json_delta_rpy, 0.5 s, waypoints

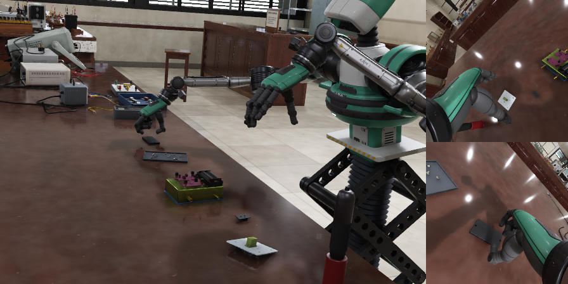R 582 -536 21, 0 1 -100, 100 7 0, 29, tips 16 17 107, 16 78 107, 6 44 74, -10 40 66, -21 39 59. L 519 295 277, 0 0 -100, -100 0 0, 96, tips 15 12 123, 21 -106 124, 4 -106 125, -13 -107 122, -28 -104 102. Base. Camera 1100 1374 540, -36 -89 -26, -93 36 8

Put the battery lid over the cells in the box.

{"right": {"position": {"x": -0.1, "y": -5.5, "z": -0.8}, "rotation": {"roll": -0.1, "pitch": -0.2, "yaw": -0.1}, "thumb": {"thumb_x": -0.1, "thumb_y": -0.2, "thumb_z": 0.0}, "index": {"index_x": 0.4, "index_y": -0.5, "index_z": 0.3}, "middle": {"middle_x": 0.0, "middle_y": 0.1, "middle_z": -0.1}, "ring": {"ring_x": -0.1, "ring_y": 0.1, "ring_z": -0.7}, "little": {"little_x": 0.2, "little_y": 0.0, "little_z": 0.0}}, "left": {"position": {"x": -0.1, "y": 0.4, "z": -0.1}, "rotation": {"roll": 0.0, "pitch": -0.1, "yaw": -0.1}}, "base": {"forward": 0.0, "left": -0.1, "turn_left": 0.0}}
